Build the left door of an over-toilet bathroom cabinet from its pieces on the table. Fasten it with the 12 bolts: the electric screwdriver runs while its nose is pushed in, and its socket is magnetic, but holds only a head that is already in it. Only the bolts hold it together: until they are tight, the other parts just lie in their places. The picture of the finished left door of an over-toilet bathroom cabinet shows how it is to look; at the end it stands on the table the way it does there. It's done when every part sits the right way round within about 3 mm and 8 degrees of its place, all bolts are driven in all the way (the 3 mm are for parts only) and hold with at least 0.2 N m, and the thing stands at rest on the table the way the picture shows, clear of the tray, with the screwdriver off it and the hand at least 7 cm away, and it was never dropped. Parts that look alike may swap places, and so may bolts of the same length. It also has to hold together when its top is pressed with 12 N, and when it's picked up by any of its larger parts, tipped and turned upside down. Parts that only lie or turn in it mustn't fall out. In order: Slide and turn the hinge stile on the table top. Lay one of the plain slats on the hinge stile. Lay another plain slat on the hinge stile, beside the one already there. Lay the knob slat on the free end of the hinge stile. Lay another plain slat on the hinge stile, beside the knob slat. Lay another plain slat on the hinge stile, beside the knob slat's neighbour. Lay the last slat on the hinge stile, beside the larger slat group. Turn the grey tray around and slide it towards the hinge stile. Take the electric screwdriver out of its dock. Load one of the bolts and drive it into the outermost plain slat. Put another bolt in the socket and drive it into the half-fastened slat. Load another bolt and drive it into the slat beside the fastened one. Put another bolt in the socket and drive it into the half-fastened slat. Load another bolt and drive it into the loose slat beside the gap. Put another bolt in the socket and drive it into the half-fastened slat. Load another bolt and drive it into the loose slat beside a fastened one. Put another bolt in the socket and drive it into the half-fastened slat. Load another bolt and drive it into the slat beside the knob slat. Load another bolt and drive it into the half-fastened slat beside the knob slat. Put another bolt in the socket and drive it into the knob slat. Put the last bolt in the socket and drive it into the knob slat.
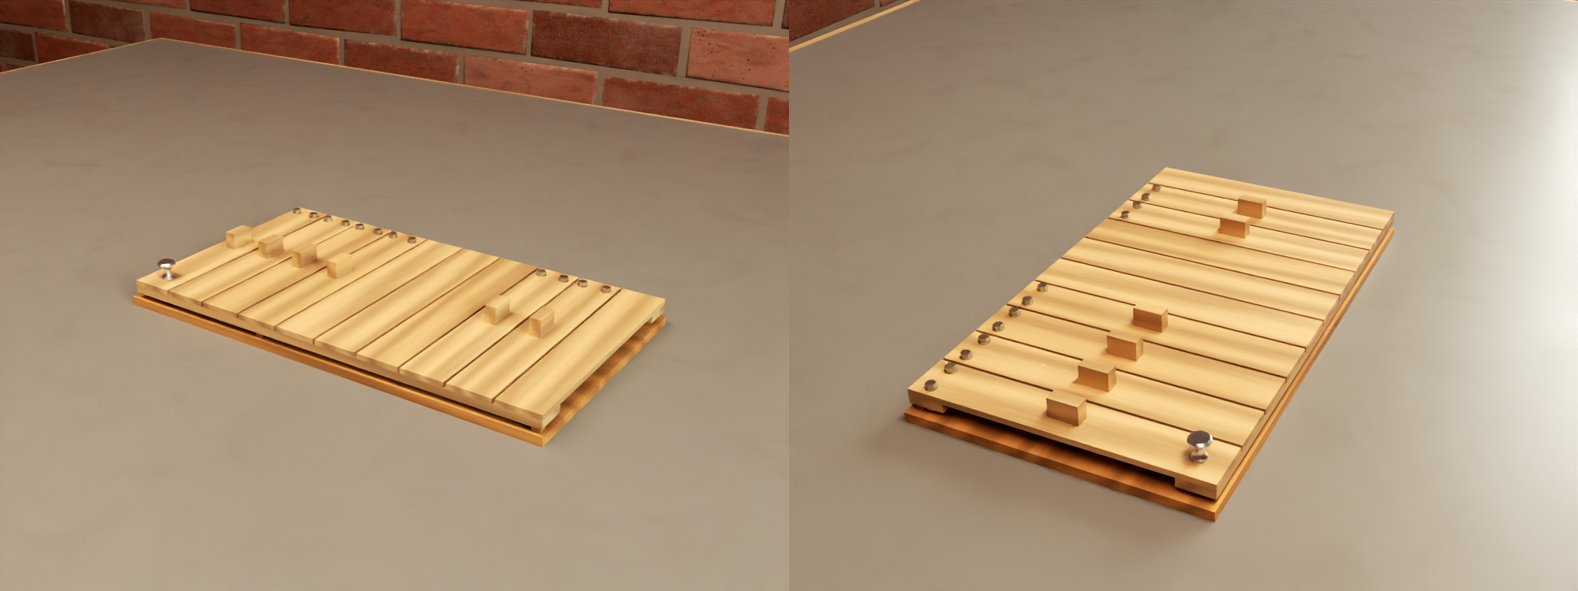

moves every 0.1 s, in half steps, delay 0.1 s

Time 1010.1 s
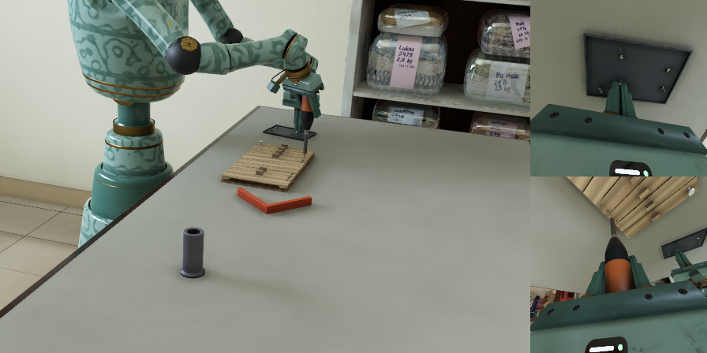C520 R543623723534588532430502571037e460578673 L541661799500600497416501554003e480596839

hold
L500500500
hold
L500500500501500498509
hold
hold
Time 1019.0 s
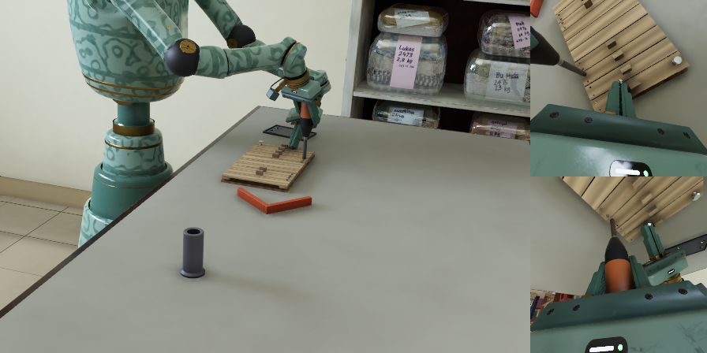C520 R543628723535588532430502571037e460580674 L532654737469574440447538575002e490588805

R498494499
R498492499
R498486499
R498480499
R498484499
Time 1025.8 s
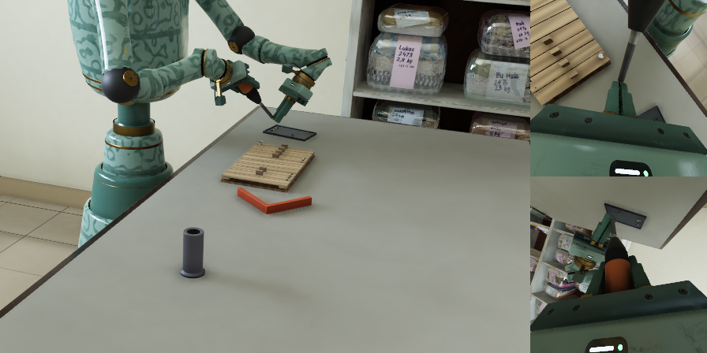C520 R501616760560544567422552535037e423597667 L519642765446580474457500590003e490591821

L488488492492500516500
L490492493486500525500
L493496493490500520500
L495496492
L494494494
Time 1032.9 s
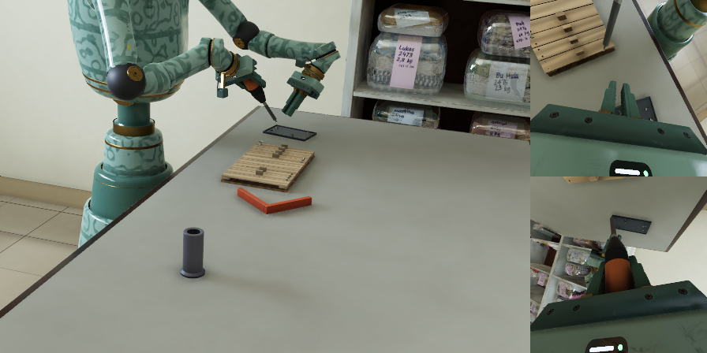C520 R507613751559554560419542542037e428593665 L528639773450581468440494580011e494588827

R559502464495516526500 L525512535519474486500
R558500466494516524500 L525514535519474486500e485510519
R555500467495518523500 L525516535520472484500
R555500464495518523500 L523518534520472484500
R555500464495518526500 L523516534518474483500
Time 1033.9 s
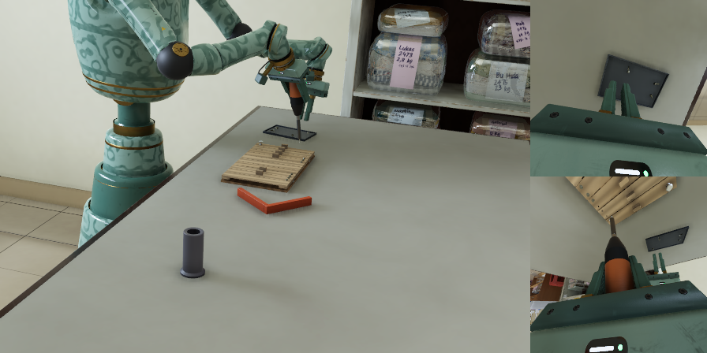C520 R537616732541583537425508565037e456580670 L543649792488598485407494537011e488591837

R531518478496510514500 L518524531515478488500
R519526486497506508500 L514520526511484490500
R506528494 L512514518510488492500
R498520499 L508508510506492494500
hold
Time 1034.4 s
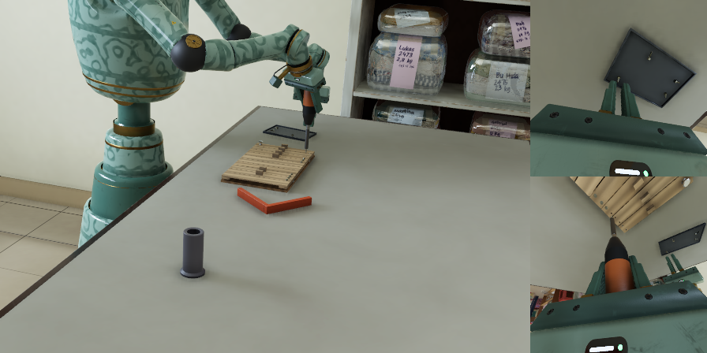C520 R545621727534588532429501571037e463577675 L549655799500600497402500519011e487592837

hold
hold
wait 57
R500498500 L497498501503500499500
R500500500 L496500499508500498500
R500500500 L497504498514500497500
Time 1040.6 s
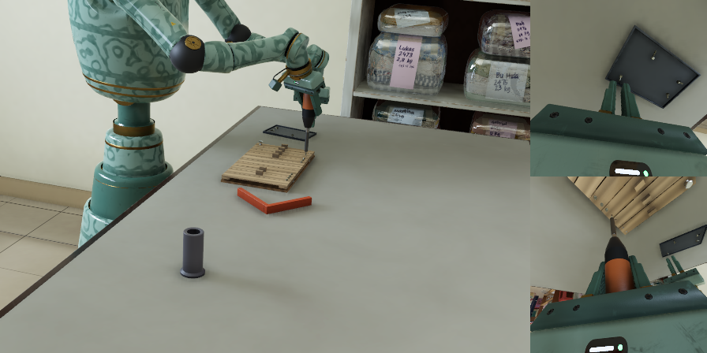C520 R545623727534588532429501571037e462578675 L549656800501600500402501518011e487592837

R500500500 L498504496517500497500
R500500500 L496504495517500497500
L497504498518500495500
L498506499517500497500
L499504497514500497500
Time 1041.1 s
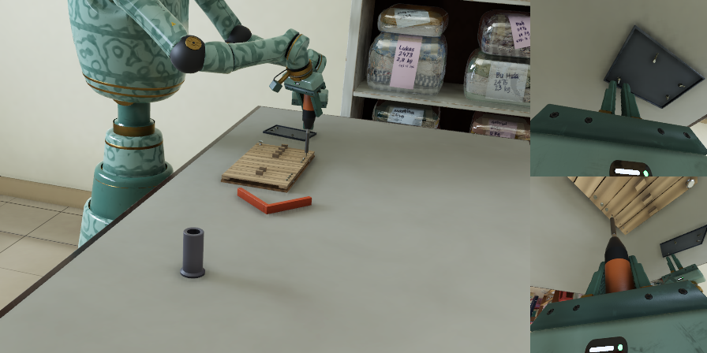C520 R545623727534588532429501571037e462578676 L548657799505599515402502518011e488592832

L498504499511500498500
L497506498
L496508499503500499500
L497506501
L502506501
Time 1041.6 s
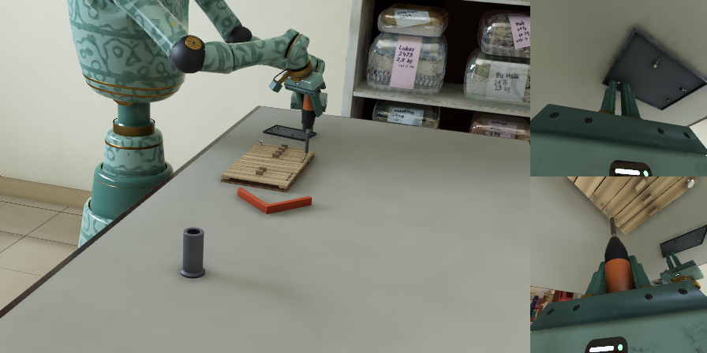C520 R545623727534588532429501571037e462578676 L548659799506598521402502518011e488592829

L503506499
L500506500
L498504499
L500498500
hold
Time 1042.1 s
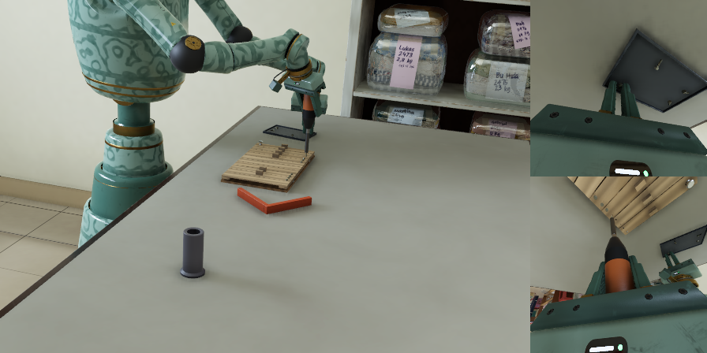C520 R545623727534588532429502571037e462578676 L548660799506598521402502518011e488592829

hold
L497500501
hold
hold
L499498502500500500497
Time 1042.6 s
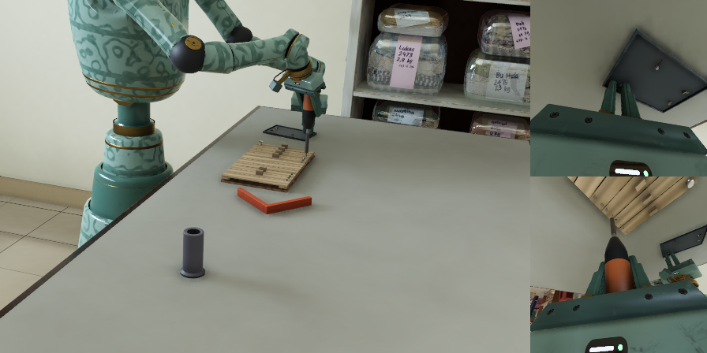C520 R545623727534588532429501571037e462578676 L548660799506598521402502518011e488592829

hold
hold
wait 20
L498498499
L497494498497500501500
L496492495493500500500
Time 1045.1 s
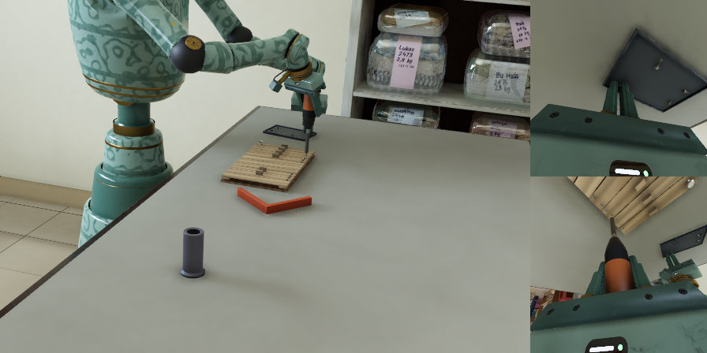C520 R545623727534588532429501571037e462578676 L548660799506598520402502518007e488592829

L496496495487500501500
L494500491483500503500
L493500488481500504500
L494500487480500506500
L495500490482500505500
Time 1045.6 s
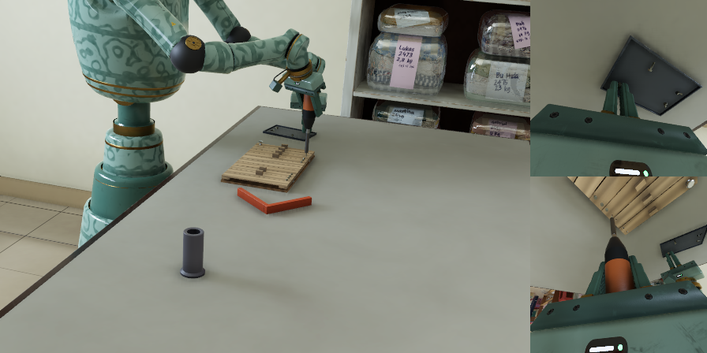C520 R545623727534588532429501571037e462578676 L547659796502600505402501518007e487593832

L495500492486498503500
L496502495492500502500
L497504498496500499505
hold
L497500501
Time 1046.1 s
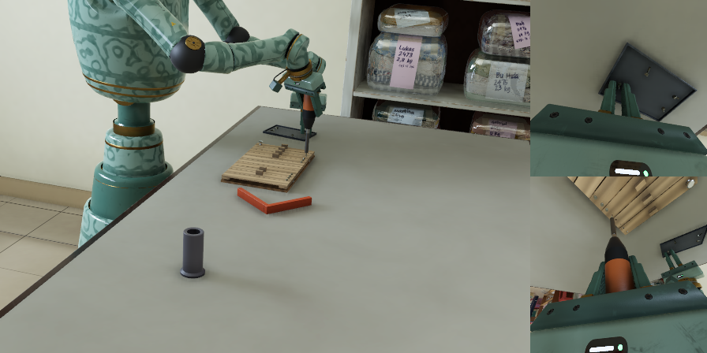C520 R545623727534588532429501571037e462578676 L546660794501600498402501517012e486593834

hold
L499500502
L501500506
L501500510
L502502508
L501502506
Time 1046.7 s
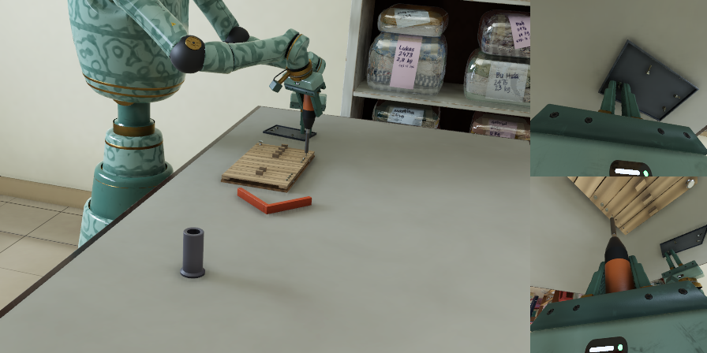C520 R545623727534588532429501571037e462578676 L546660796501600498402501517012e486593834

hold
L499500502
L497500501500500500497
hold
hold
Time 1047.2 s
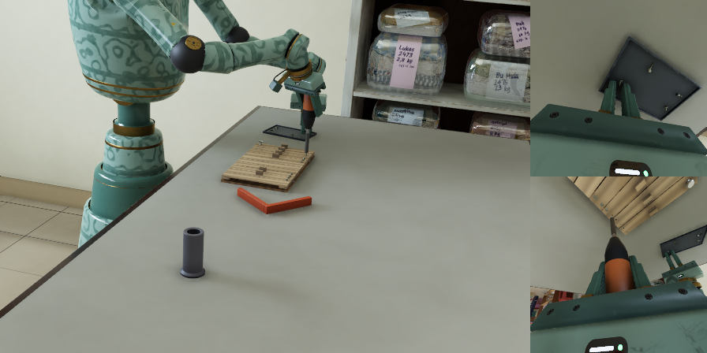C520 R545623727534588532429501571037e462578676 L547661796501600498402501517009e486593835

L500500500500500500497
hold
hold
hold
hold
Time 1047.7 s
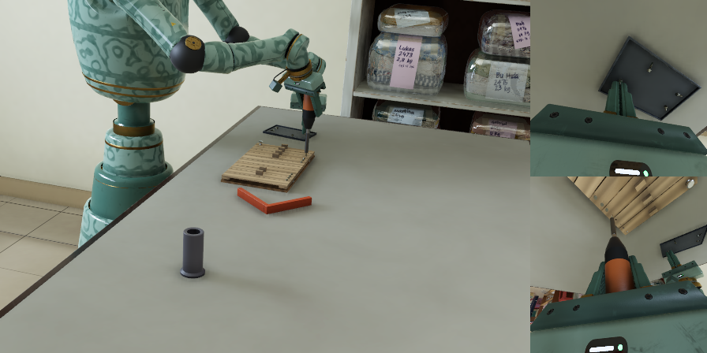C520 R545623727534588532429501571037e462578676 L547661796501600498402501517002e486593834

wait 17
R497502501
R497506501
R498510499
R498512499
hold
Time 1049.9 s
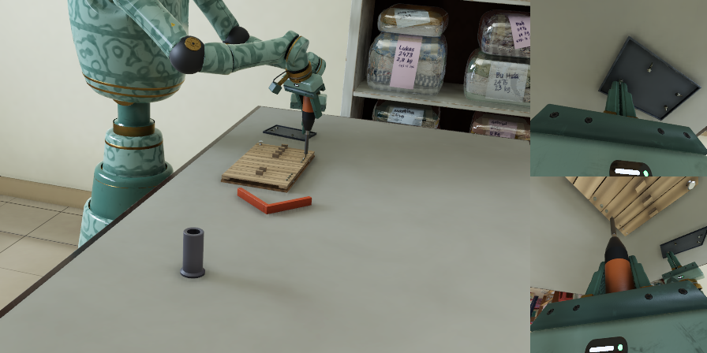C520 R545625727534588532429501571037e462579676 L547661796501600498402501517002e486593834

hold
R500500500
hold
hold
R498502499 L500492500
R498506499 L498478499
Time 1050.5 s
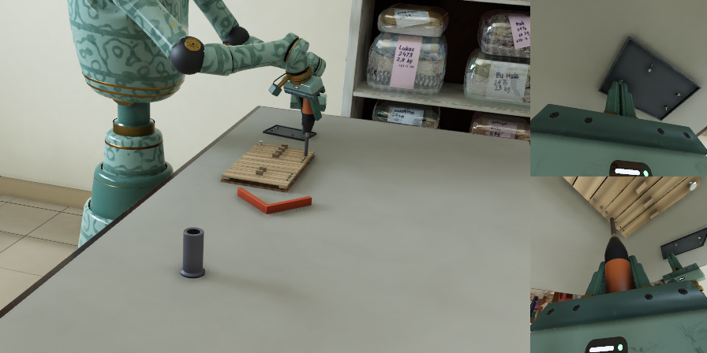C520 R545626727534588532429501571037e462579676 L547661796501600498402501518002e486593835

R500508500 L497462493497500501500
R500508500 L494448484494498501500
L487450465488492500500
R498508499 L473468435478486500500
R498510499 L461486413473484501500
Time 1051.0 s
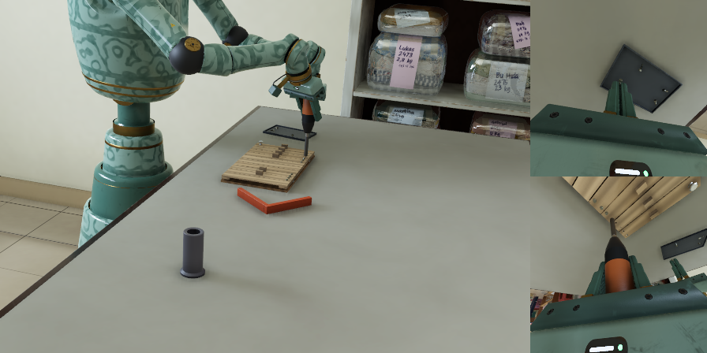C520 R545627727534588532429501571037e462579677 L544650791502600491401503514002e483595835

L456496407471482500500
L456498407469480499500
R500510500 L457496405467480500500
L459494406468482498500
L457496405469482499500
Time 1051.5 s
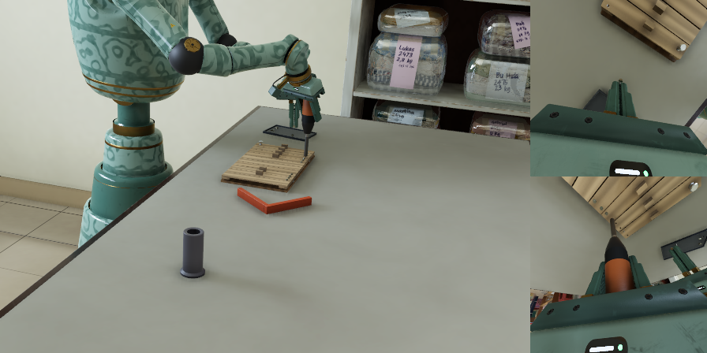C520 R545627727534588532429501571037e462579677 L533648765505593464400504495002e473601829

L458498408469482499500
R498510499 L460496412469482499500e436524451
L466504428477486499500e431520441
L477524454486490500500e449512454
R500510500 L490536479493496500500
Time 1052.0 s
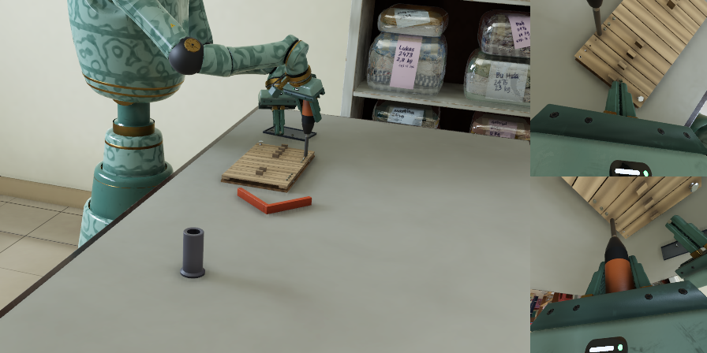C520 R544627727535588532429502571037e461579677 L522648743512582444402501480002e458606818

L501532496496498499500
R500510500 L504524501
L503516499
L502510497
hold
